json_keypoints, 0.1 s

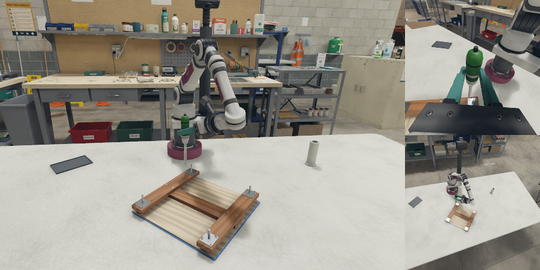R 247 -15 964, -70 -58 -41, -64 77 0, 31. Camera 1093 -66 1278, -92 13 -36, 13 99 2
{"arm": {"points": [331.4, 55.5, 1013.1, 263.8, -34.2, 963.7, 231.1, 5.1, 963.6]}}

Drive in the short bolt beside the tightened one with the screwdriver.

{"arm": {"points": [334.3, 57.3, 1006.0, 256.8, -20.5, 956.6, 243.9, -5.0, 956.5]}}
